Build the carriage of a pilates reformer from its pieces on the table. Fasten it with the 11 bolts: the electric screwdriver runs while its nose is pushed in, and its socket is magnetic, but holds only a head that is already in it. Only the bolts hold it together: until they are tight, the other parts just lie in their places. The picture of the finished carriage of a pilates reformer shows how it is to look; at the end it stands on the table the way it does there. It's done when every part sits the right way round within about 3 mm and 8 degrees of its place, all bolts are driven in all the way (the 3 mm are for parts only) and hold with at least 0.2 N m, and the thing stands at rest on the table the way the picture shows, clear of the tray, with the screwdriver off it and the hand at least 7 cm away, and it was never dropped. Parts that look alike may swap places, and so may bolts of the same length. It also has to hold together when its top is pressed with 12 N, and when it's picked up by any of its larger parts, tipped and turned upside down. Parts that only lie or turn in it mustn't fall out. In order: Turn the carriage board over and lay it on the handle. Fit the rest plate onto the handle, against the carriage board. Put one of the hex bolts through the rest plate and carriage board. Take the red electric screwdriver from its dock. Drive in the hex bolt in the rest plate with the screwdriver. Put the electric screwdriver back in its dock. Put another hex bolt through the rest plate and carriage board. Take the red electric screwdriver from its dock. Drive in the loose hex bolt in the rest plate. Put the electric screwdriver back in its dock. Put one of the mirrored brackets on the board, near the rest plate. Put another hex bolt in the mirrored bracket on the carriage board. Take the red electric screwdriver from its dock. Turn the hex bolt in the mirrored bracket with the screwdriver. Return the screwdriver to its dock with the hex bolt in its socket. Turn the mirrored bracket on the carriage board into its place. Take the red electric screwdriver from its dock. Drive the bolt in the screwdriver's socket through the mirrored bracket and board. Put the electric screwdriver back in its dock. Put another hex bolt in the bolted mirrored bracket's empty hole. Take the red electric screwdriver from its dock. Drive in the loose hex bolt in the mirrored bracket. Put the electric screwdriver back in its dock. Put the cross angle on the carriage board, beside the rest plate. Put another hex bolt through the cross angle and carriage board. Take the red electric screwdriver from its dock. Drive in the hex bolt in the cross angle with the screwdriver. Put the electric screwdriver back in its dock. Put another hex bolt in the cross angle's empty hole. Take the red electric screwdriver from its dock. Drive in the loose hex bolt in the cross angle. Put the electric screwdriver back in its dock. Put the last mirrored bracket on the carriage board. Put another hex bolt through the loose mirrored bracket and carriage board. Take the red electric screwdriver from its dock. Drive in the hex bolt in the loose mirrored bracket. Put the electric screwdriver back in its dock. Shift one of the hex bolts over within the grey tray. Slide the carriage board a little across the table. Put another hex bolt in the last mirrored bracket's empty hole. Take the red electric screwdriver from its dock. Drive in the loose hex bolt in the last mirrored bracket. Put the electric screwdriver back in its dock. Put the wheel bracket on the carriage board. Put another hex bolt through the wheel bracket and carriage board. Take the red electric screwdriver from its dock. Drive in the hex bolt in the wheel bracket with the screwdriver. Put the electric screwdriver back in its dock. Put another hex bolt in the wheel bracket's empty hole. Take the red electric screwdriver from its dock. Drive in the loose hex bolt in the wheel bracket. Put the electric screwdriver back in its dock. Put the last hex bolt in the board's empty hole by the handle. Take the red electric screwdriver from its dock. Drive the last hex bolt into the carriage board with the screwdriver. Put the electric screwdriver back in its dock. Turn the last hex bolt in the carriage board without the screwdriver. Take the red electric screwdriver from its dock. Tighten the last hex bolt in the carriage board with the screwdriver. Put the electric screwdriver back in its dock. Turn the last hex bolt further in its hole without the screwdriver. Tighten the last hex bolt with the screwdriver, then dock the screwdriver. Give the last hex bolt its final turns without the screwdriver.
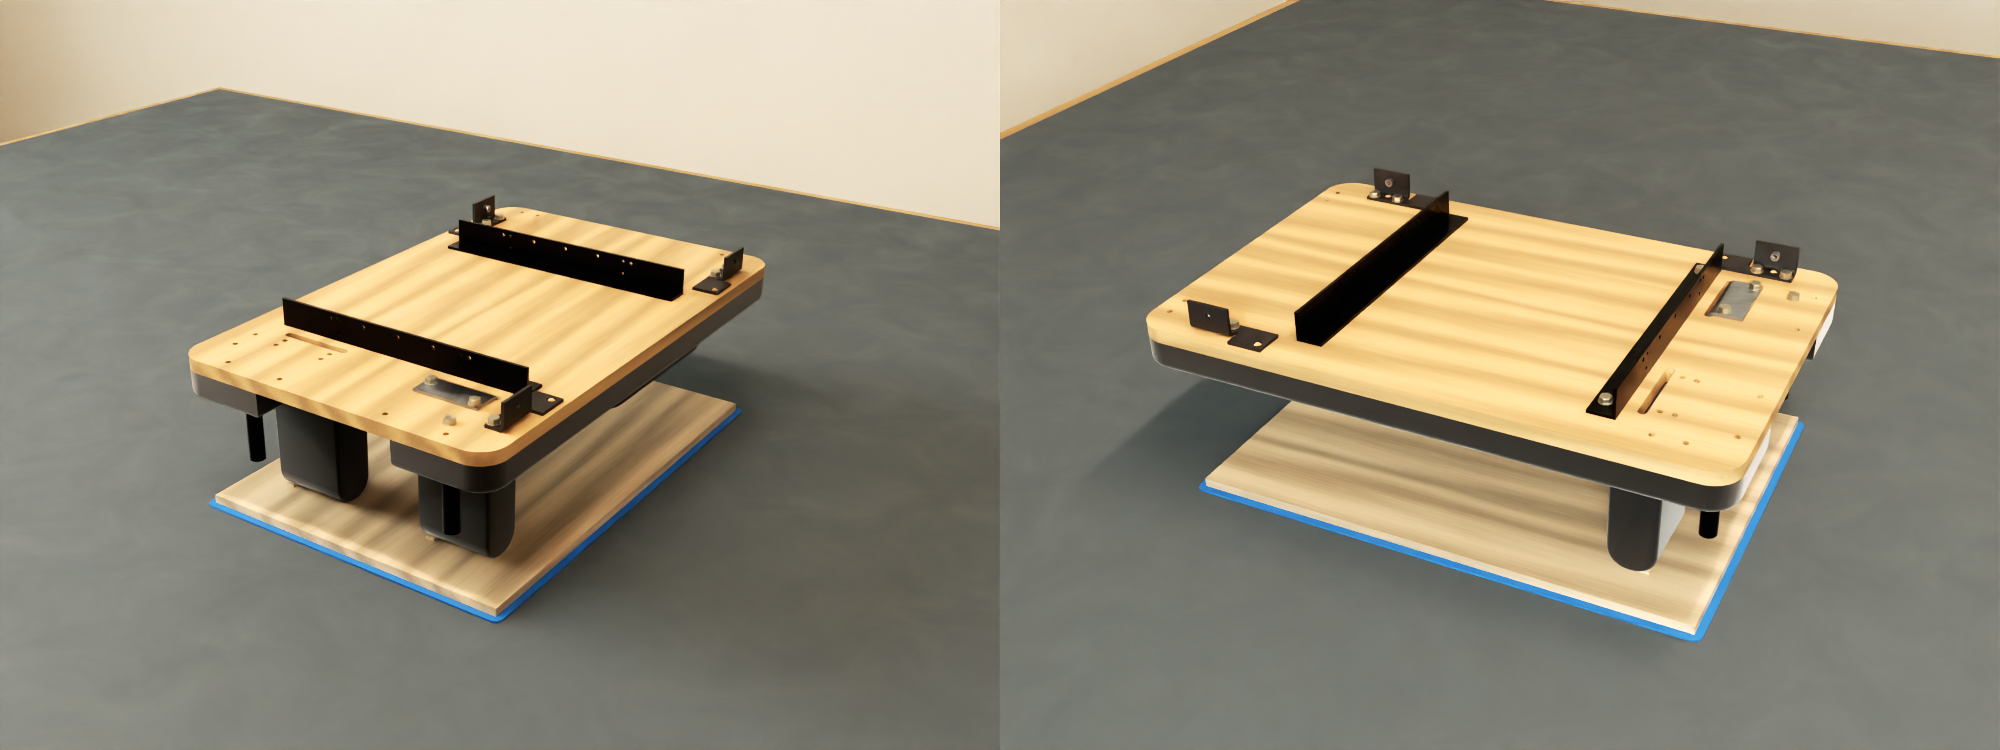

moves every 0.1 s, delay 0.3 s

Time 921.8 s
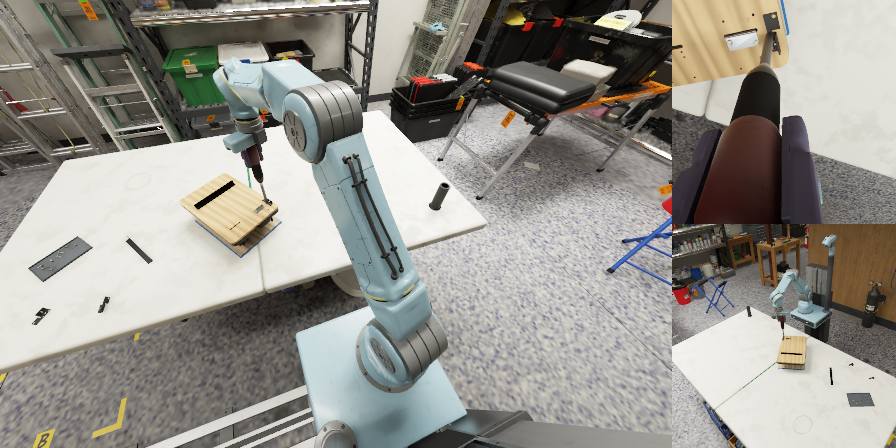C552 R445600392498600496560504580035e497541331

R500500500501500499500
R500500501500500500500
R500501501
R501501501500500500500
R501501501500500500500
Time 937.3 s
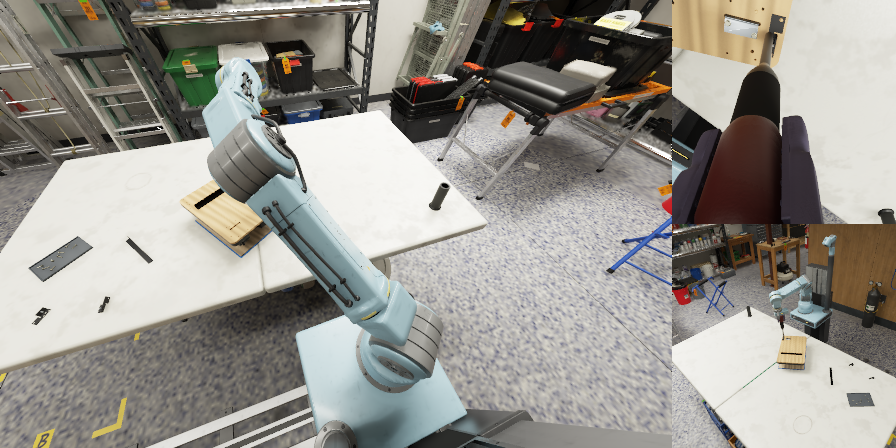C552 R444601393497600495520505598035e472549319

Re512493505
Re512494506
Re513495507
Re513496507
Re512496507
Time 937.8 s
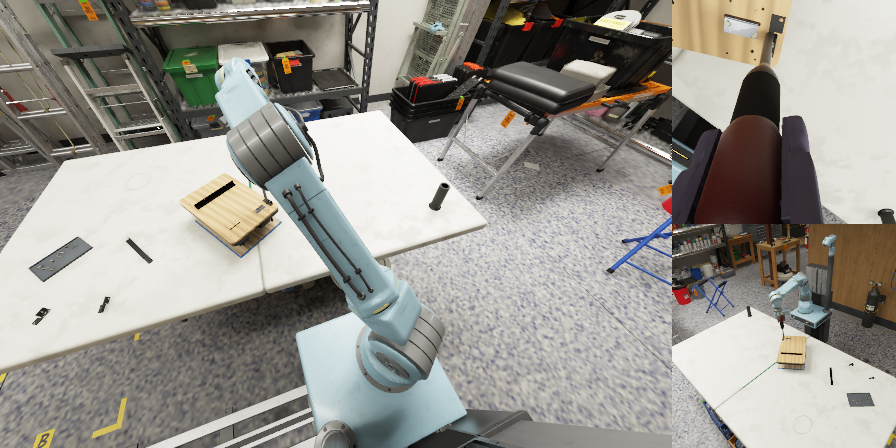C552 R444601393497600495520505598035e479545322

hold
hold
hold
hold
hold
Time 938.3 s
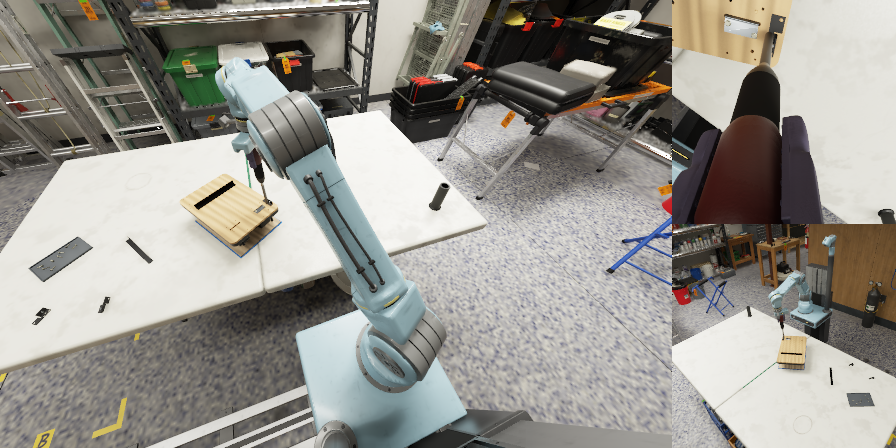C552 R444601393497600495520505598035e485543325

hold
hold
hold
hold
hold
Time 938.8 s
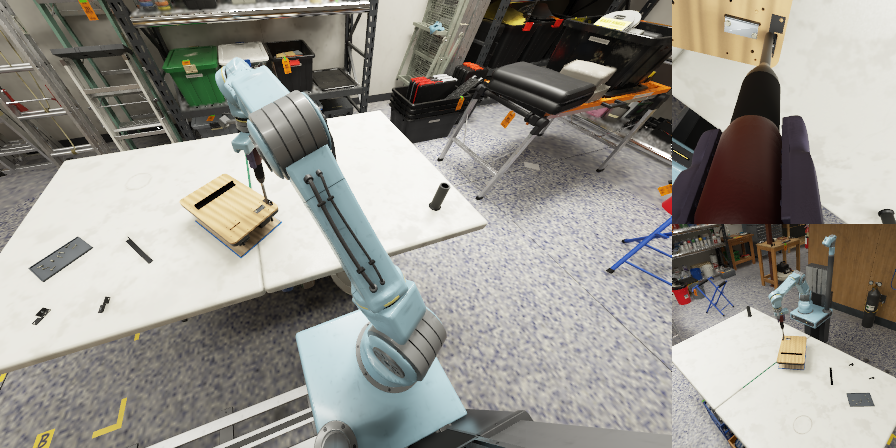C552 R444601393496600495520505598035e485543325

hold
hold
hold
hold
hold
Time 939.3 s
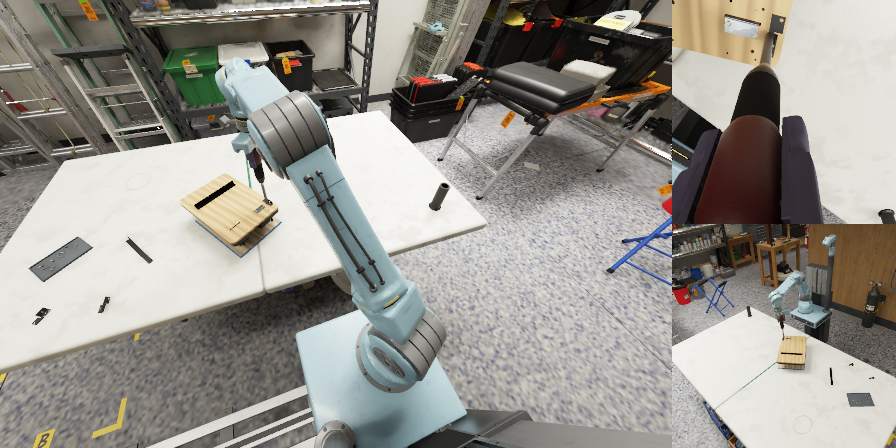C552 R444601393496600495520506598035e485543325

hold
hold
hold
hold
hold
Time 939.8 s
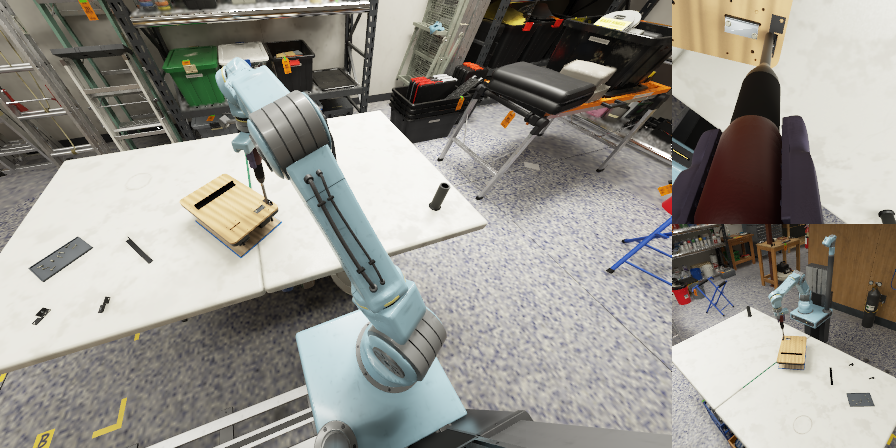C552 R444601393496600495520506598035e485543325

hold
hold
hold
hold
hold
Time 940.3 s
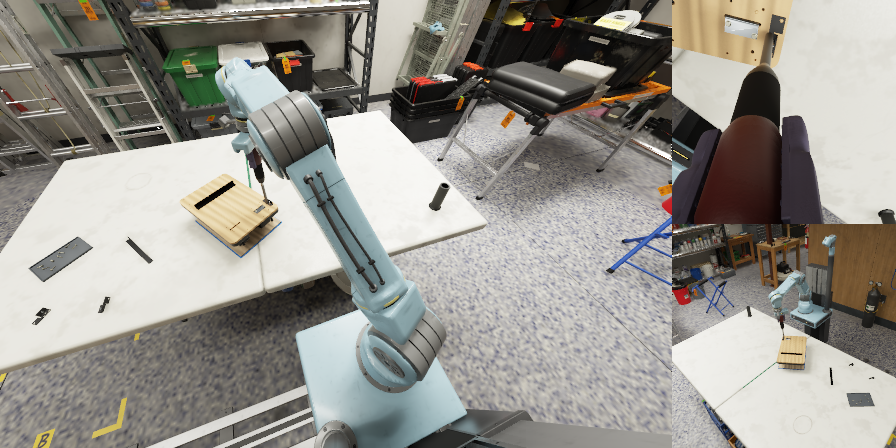C552 R444601393496600495520506598035e485543325

R498501500500492500500
R494501500501470501500
R492501500501453502500
R491501498501446502500
R492501497501445502500
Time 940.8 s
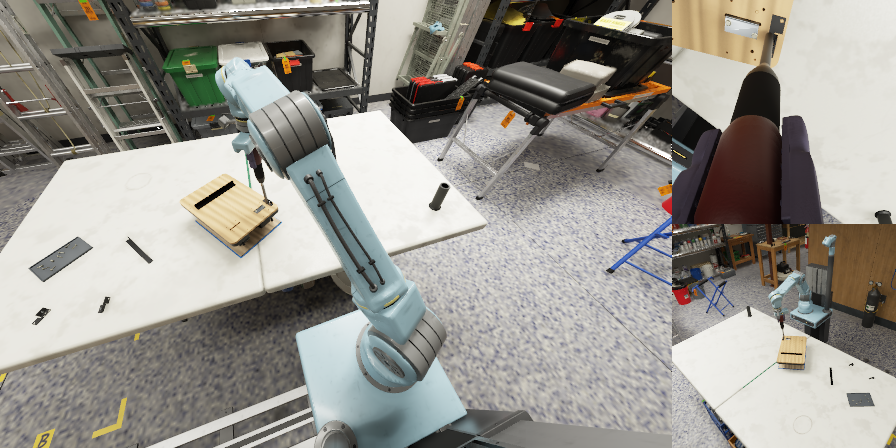C552 R444601393496600495515505599035e485543325

R492500495501445502500
R493501494500444502500
R494501492500445502500
R496501492500446502500
R498500491500446502500
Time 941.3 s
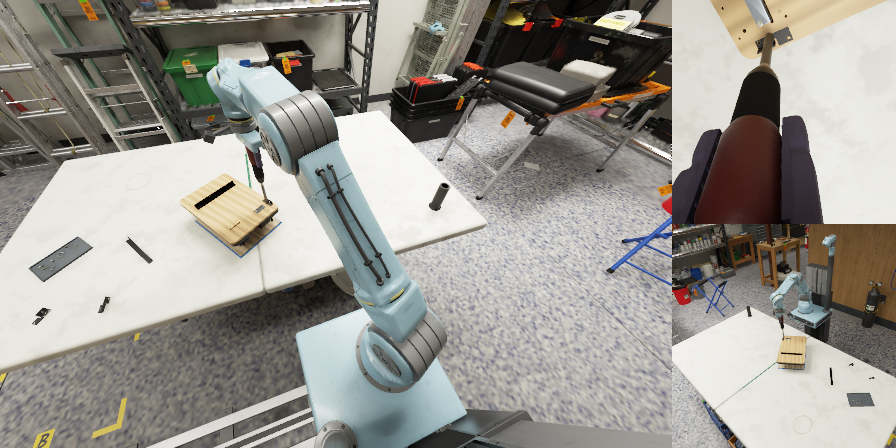C552 R440601392497600495427501568035e488544329

R499501491500447501500
R499501493500464501500
R499501496499486500500
R499501499499497499500
hold
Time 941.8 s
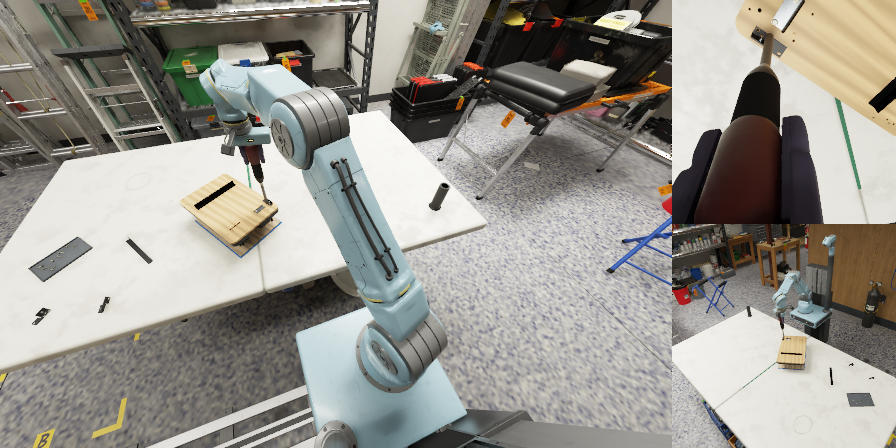C552 R438601388498600495404497472035e492542330

hold
hold
hold
hold
hold
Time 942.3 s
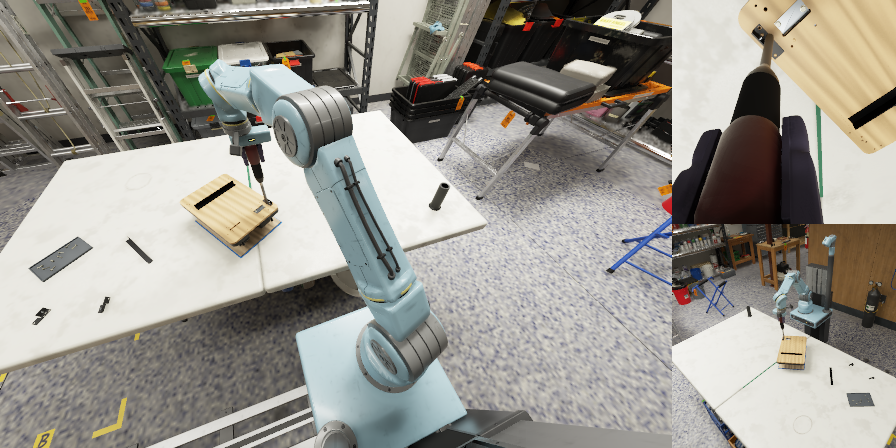C552 R438600388499600494408497461035e493542330

hold
hold
hold
hold
R499501499
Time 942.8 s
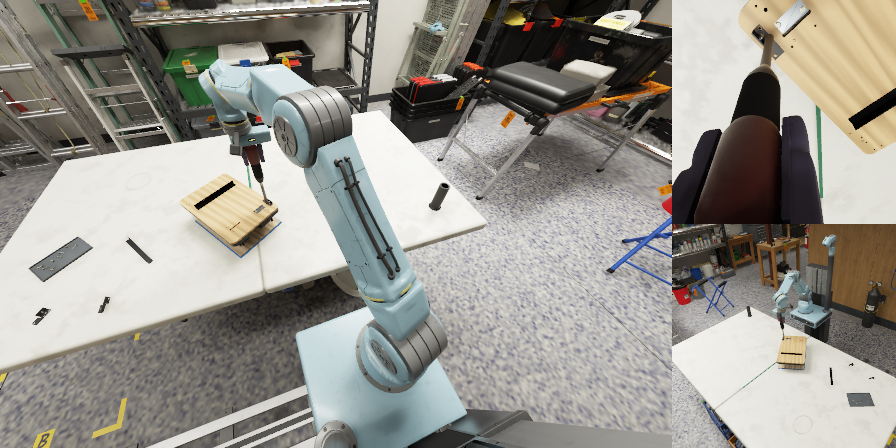C552 R438600388499600494408496461035e493542330

hold
hold
hold
hold
hold
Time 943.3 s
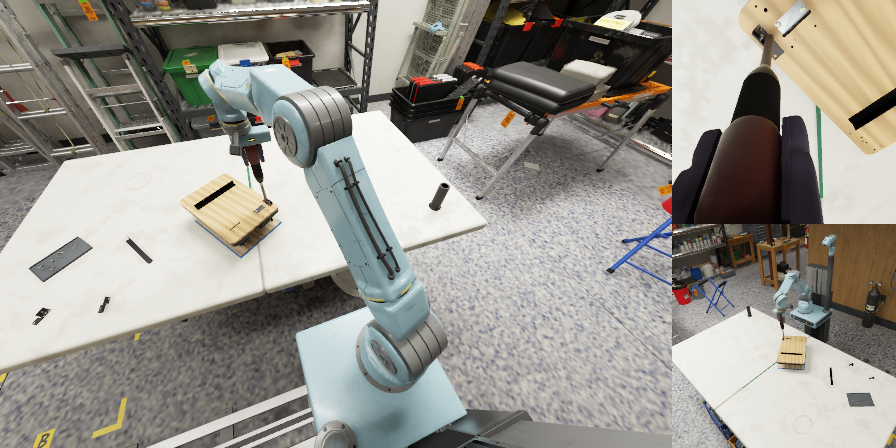C552 R438600387499600494408497461035e493542330

R499501499
hold
hold
hold
hold
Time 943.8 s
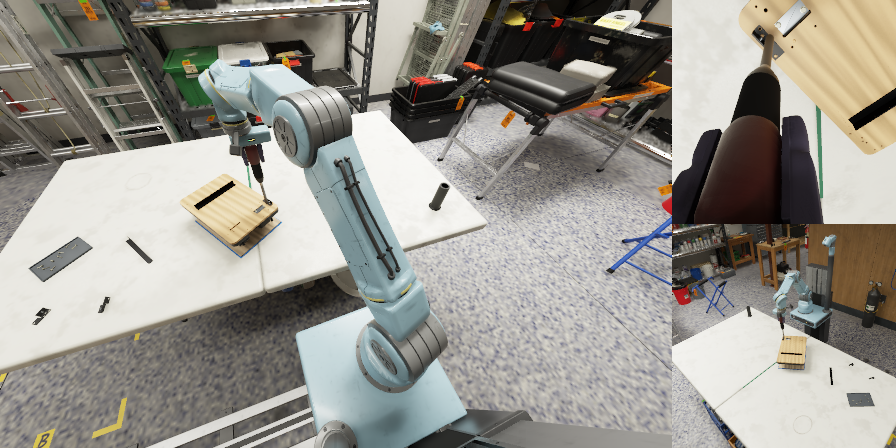C552 R438600387499600494408497461035e493542330

hold
hold
hold
hold
hold
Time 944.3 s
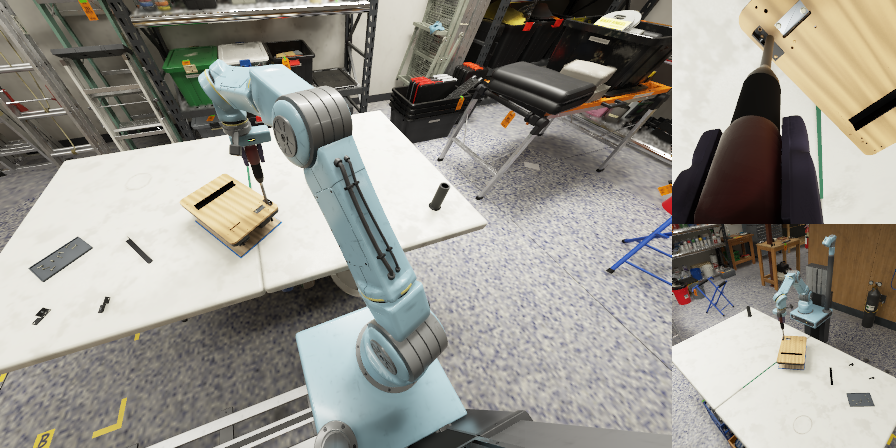C552 R438600387499600494408497461035e493542330

hold
hold
hold
hold
hold
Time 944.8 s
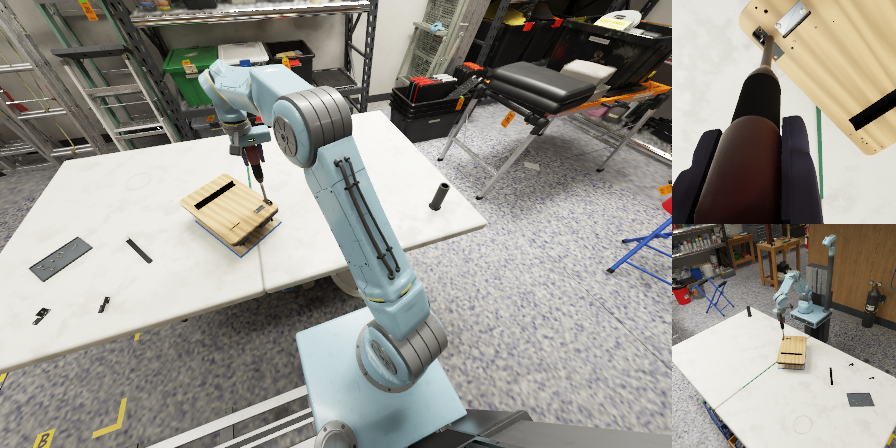C552 R438600387499600494408497461035e493542330

hold
hold
hold
hold
hold
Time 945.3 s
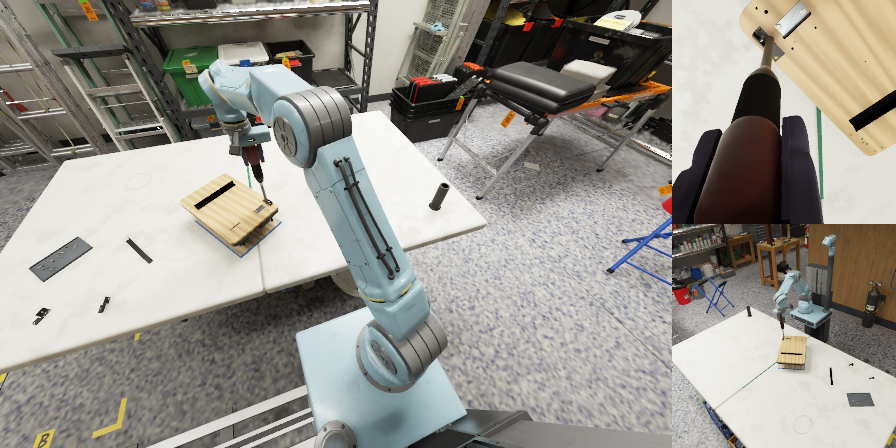C552 R438600387499600494408497461035e493542330

hold
hold
hold
hold
hold
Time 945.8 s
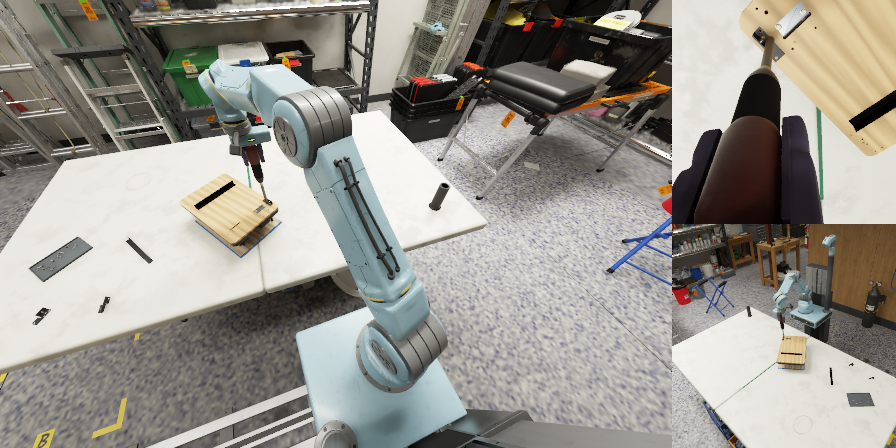C552 R438600387499600494408497461035e493542330

hold
hold
hold
R498502500501500500518
hold
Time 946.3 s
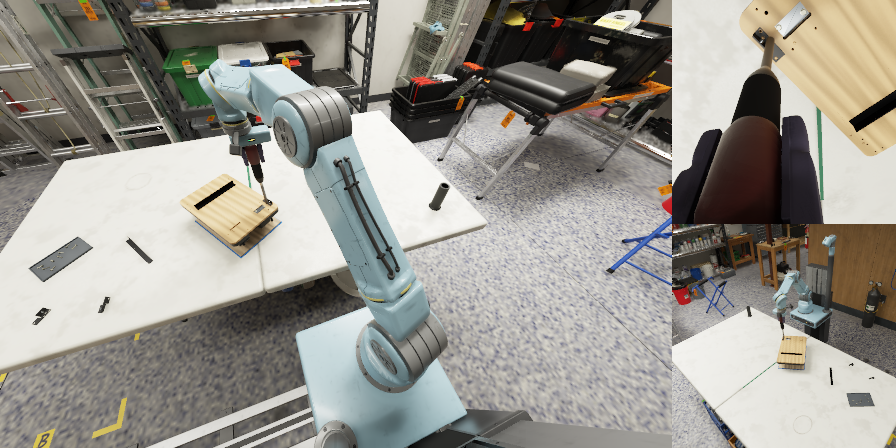C552 R438601387499600493408497461034e493542330

hold
hold
hold
hold
R499500500
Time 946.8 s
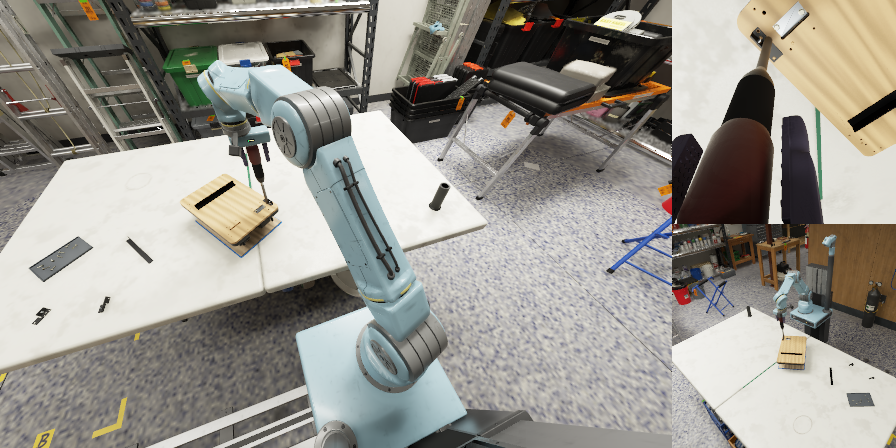C552 R438601387499600494408497460053e493542330

R499499499
R499497500
R499494501
R499493501
R500494501
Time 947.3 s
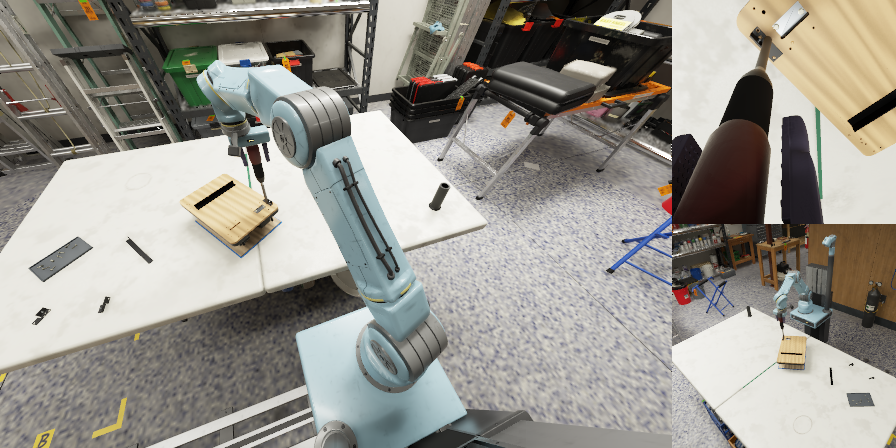C552 R438601387500600494408497461053e492542330

R500496501
hold
hold
hold
hold
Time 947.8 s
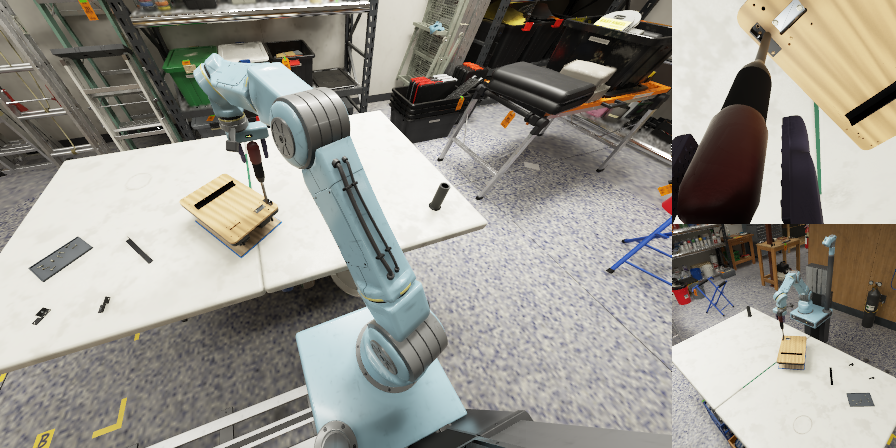C552 R437598387499600494408497461053e492542330

hold
hold
hold
hold
hold
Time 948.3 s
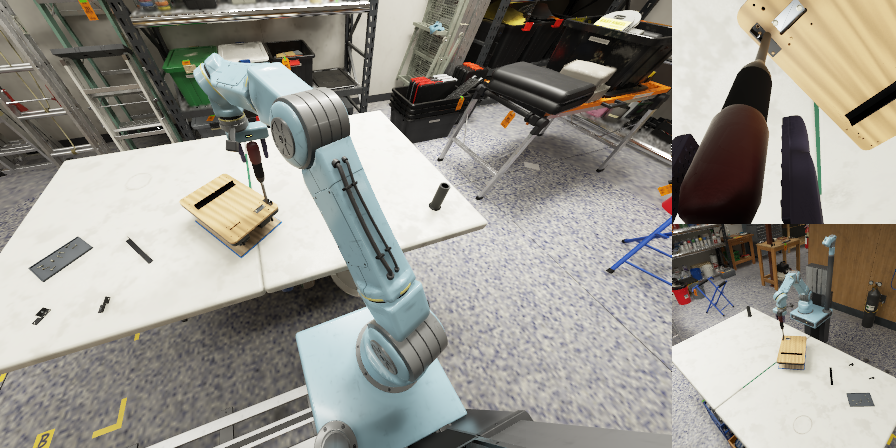C552 R437598387499600494408497461053e492543330

hold
hold
hold
hold
hold
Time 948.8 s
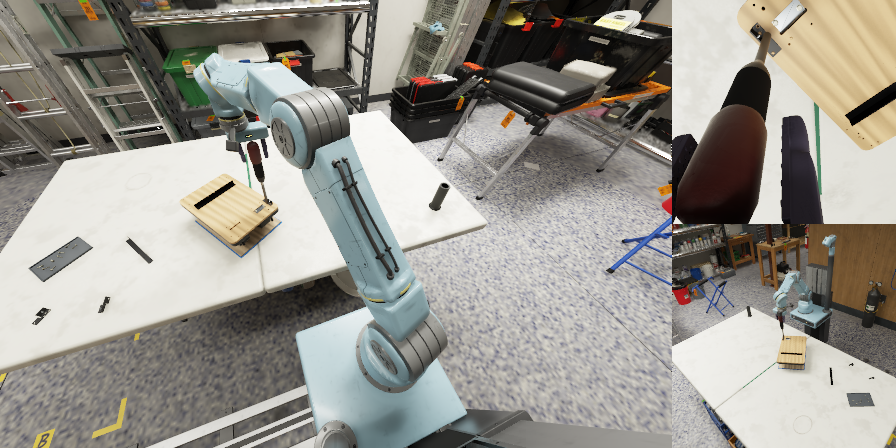C552 R437598387499600494408497461053e492542330

hold
hold
hold
hold
hold
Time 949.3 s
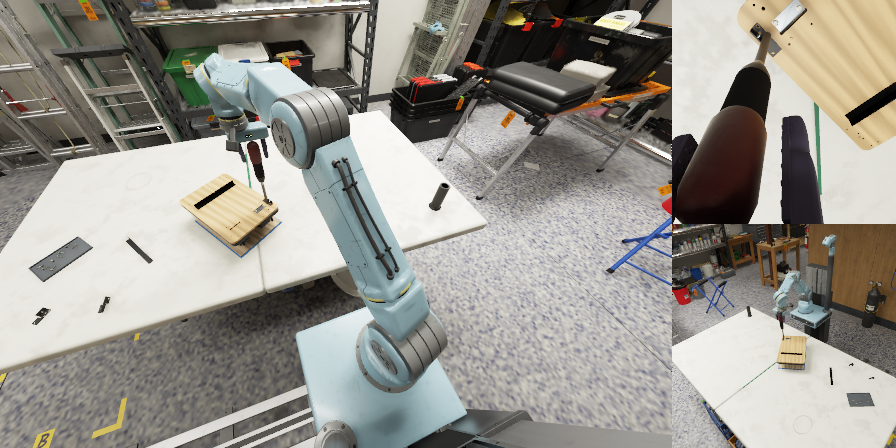C552 R437598387499600494408497461053e492542330

hold
hold
hold
hold
hold
